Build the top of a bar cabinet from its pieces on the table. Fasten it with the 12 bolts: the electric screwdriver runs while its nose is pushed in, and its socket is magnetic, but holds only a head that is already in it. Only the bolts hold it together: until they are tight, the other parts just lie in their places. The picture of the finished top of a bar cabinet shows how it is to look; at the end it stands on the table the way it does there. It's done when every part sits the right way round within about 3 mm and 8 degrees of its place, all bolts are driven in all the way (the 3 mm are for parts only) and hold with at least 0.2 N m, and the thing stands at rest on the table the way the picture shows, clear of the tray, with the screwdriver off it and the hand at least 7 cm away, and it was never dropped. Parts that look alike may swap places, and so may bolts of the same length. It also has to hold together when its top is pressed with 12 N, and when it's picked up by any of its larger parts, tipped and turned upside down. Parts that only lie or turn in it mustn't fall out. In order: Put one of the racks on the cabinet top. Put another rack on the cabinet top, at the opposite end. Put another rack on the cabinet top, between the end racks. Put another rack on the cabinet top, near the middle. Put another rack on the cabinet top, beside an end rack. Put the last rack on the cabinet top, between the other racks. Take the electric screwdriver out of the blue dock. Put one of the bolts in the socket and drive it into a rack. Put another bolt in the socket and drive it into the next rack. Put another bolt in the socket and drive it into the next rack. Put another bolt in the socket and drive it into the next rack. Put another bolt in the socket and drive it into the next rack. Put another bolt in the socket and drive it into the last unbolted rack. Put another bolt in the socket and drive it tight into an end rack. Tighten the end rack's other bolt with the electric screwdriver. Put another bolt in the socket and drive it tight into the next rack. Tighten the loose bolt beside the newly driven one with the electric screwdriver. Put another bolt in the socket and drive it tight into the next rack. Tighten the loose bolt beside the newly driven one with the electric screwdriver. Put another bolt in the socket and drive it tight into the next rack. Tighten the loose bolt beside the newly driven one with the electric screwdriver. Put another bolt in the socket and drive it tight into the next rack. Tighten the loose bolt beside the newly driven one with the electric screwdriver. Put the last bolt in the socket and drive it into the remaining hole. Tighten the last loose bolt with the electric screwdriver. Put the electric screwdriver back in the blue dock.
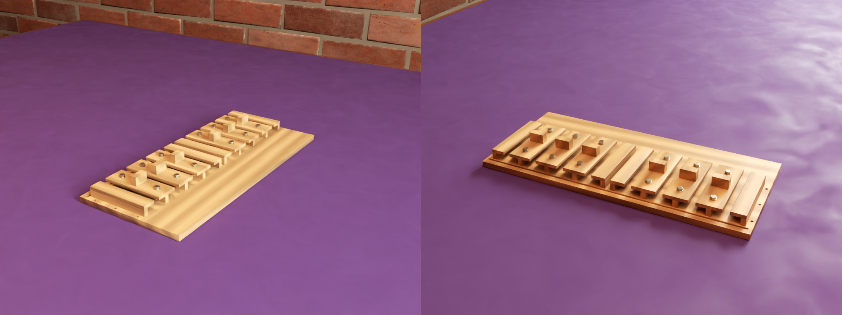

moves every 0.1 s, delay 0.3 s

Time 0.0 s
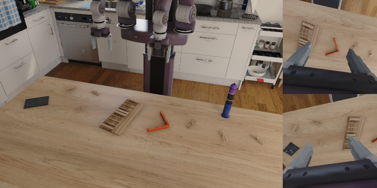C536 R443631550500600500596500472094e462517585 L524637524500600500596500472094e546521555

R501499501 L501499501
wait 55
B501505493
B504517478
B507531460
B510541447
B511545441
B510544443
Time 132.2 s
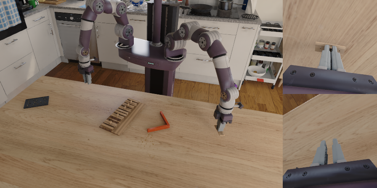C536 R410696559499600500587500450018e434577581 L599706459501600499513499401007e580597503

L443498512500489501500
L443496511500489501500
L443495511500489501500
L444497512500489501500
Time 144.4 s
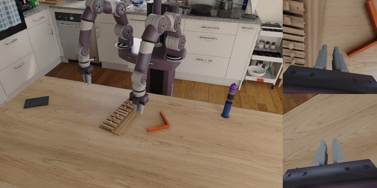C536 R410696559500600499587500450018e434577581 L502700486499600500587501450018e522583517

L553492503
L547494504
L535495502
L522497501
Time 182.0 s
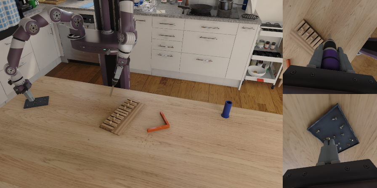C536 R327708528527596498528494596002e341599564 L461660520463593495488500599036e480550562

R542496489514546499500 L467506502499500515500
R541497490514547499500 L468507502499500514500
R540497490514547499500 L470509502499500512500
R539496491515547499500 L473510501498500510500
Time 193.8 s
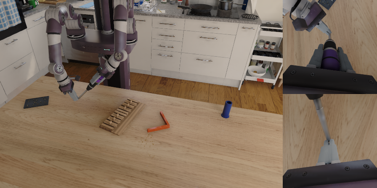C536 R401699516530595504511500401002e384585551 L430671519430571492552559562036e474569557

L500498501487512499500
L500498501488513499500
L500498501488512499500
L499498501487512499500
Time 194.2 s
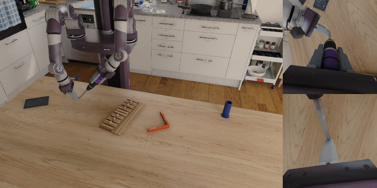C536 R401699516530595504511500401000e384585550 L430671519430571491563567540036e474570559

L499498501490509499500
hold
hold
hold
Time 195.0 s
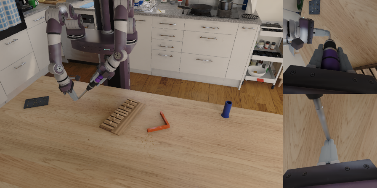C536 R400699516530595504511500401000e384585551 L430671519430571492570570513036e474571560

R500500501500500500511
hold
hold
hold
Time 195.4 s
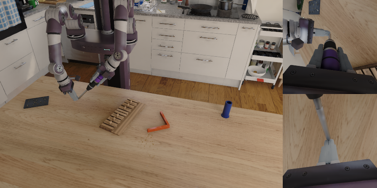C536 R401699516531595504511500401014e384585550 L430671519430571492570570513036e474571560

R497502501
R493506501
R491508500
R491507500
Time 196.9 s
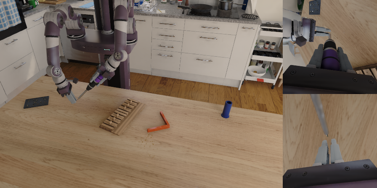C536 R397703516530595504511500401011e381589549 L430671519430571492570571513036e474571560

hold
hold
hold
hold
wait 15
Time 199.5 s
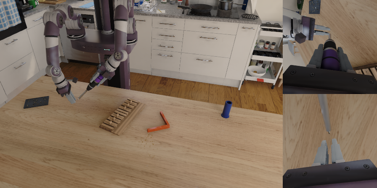C536 R394703516530596503522496403008e379588550 L431671518431572492570569516036e474570559

R460499509483454506500 L510493488511487494500
R461500510484454507500 L511492487511486493500
R462501510485454508500 L512492486511486493500
R461501510486453508500 L512493487511485493500
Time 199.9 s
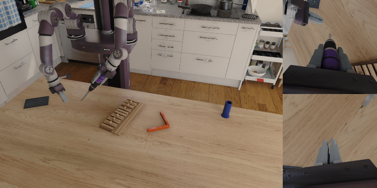C536 R379703519525597497572479434008e370586554 L435669514437577493571561534036e474566557

R461500511487453509500 L512494487510484493500
R461500512487454510500 L512495487509484493500
R462502513488458510500 L512496487509484493500
R463505514491464509500 L512496486509484493500
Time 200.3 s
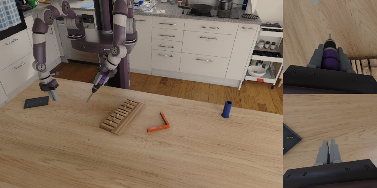C536 R362704522519598490598481500008e362586560 L440666508447585494567546559036e474562554

R466510512494475507500 L511495485508483493500
R470515510497487504500 L511495485508483493500
R476516508499495502500 L511495486508483493500
R483512506 L511496487507483492500
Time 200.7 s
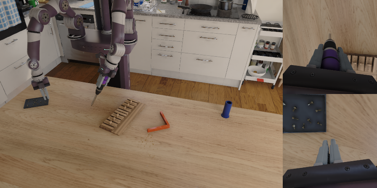C536 R347705527514598485583497555008e354589567 L445665502458591495555530578036e473561550

R490507504 L511496487506482492500
L511496487505482493500
L511496487505482493500
L511497486505483492500
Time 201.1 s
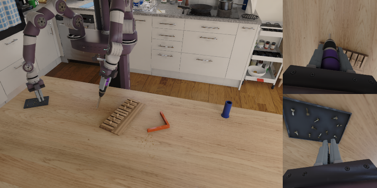C536 R337711530513598484579499562008e349595568 L449664496470595497536514592036e472561547

L510497486504483492500
L510497487503482492500
L510498487502482492500
L510499488502482492500
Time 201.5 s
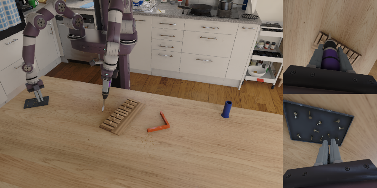C536 R337712530513598484579500561008e349595568 L454663490482598498512504599036e471562543

L510501488502484493500
L510503489501487494500
L510505491500491496500
L509505493500493497500
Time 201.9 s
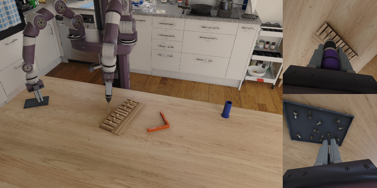C536 R337712530513598484579500561008e349595568 L458663484494600499485500599036e469566540

L508504495
L506503497500498499500
L504502499
hold
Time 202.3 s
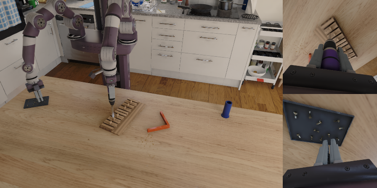C536 R337712530513598484579500561008e349595568 L462666480500600500473500596036e469569537

hold
hold
hold
hold
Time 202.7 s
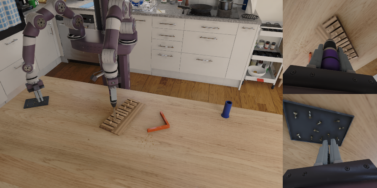C536 R337712530513598484579500561008e349595568 L463668479500600500472500596036e470570536

hold
hold
hold
hold
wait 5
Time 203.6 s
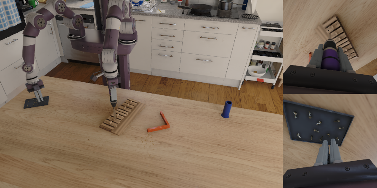C536 R337712530513598484579500561008e349595568 L463668479500600500472500596036e470570536

hold
hold
hold
hold
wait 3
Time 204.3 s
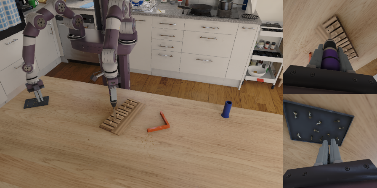C536 R337712530513598484579500561008e349595568 L463668479500600500472500596036e470570536

hold
hold
hold
hold
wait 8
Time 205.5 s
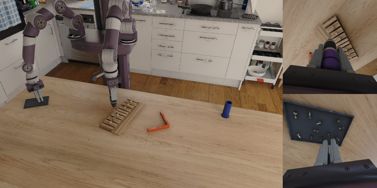C536 R337712530513598484579500561008e349595568 L463668479500600500472500596036e470570536

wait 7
L500499501
L499501500
L498503499
L496506497
L494508497
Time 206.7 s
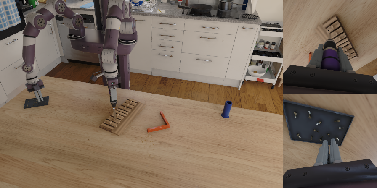C536 R337712530513598484579500561008e349595568 L463668479500600500472500596036e470571536

L494507497
L496504498
hold
hold
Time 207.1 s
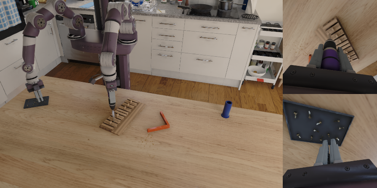C536 R337712530513598484579500561008e349595568 L461672477501600500472500596036e468574534

hold
hold
hold
L500499501
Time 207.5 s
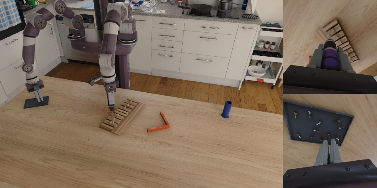C536 R337712530513598484579500561008e349595568 L460672477500600500472500596036e468575533

L500500501
L501500501
L501500501
L501500501
L500500501
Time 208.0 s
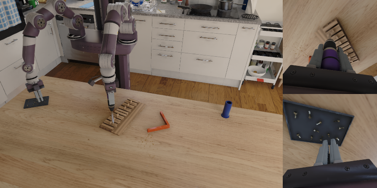C536 R337712530513598484579500561008e349595568 L460673477500600500472500596036e468575533

L500500501
L500500500
L500500500
L500498501
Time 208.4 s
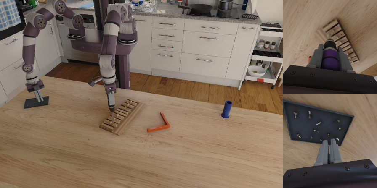C536 R337712530513598484579500561008e349595568 L460674477500600500472500596036e468576533

hold
hold
hold
hold
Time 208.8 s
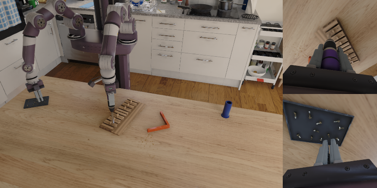C536 R337712530513598484579500561008e349595568 L460674477501600500472500596036e468576533

hold
hold
hold
hold
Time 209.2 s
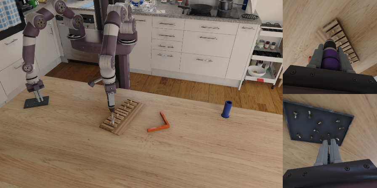C536 R337712530513598484579500561008e349595568 L460674477501600500472500596036e468576533

hold
R500500501 L501497501
R500502501 L501495501
R501503501500499500500 L501495500
R501503501 L502495500
R501503501 L503496500
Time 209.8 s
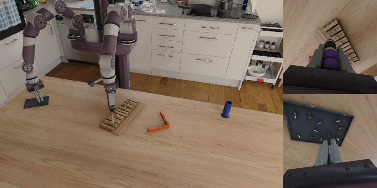C536 R337712530513598484579500561008e349595568 L460674477500600500472500596036e468576533

R501504502500499500500 L503496500
R501505502 L502498501
R501504502 L501500501
R500503501 L501502501
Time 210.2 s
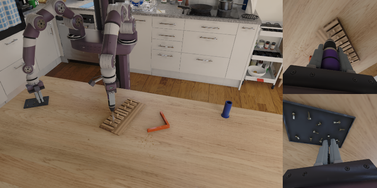C536 R337714530513598485578499562008e349597568 L461673476500600500472500596036e468575533

R500502501 L501501501
R500502501 L501500501
L500500501
R500501501
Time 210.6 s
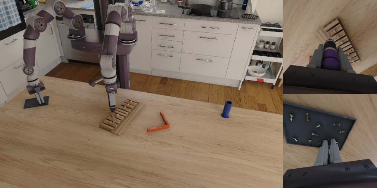C536 R337716530513598485578499563008e348599567 L462674476500600500472500596036e469576533

hold
R501500501
hold
hold
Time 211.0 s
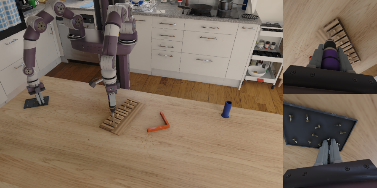C536 R337717530513598485578500563008e348599567 L461674476500600500472500596036e469576532

hold
L501498501
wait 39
R500499501 L500499502
R500498501 L500501502
L500502502
L500501502
hold
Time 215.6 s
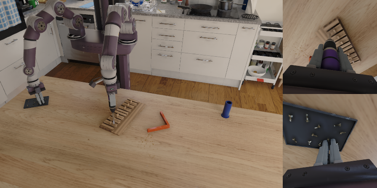C536 R337717531513598485578499563008e348599567 L462675476500600500472500596036e469577532

hold
hold
hold
hold
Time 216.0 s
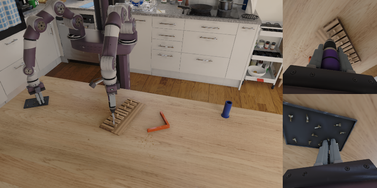C536 R337717531513598485578499563008e348599567 L461675476501600500472501596036e468577532

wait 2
L500498501
L500496500
L501496500
hold
L501498501
L500499501
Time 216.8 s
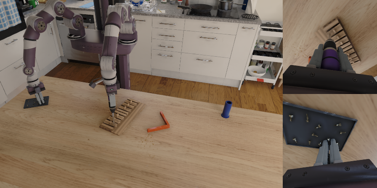C536 R337717530513598485578499563008e348599567 L461675476501600500472500596036e468577532

L500500501
hold
hold
hold
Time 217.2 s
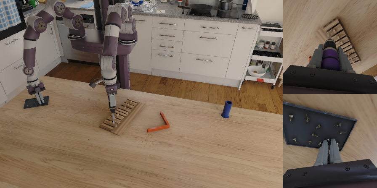C536 R337717530513598485578499563008e348599567 L461675476500600500472500596036e468577532

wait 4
L500497501
L500496501
L501496500
hold
L501499501
hold
L501500501
